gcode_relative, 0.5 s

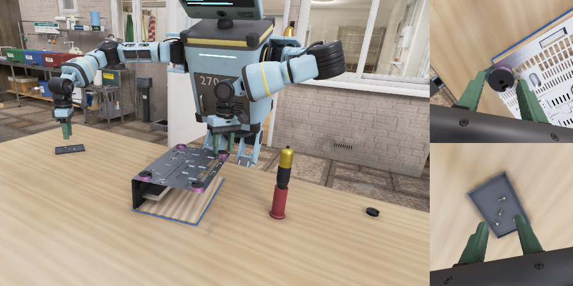R 487 -533 72, 0 0 -100, 75 66 0, 40. L 385 158 128, 0 0 -100, 81 -58 0, 46. Base. Camera 1206 522 480, -84 -41 -35, -45 89 5

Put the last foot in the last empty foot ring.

T2 G91 G1 X-0.8 Y8.2 Z20.9 A0.0 B0.0 C-3.3 S58.0
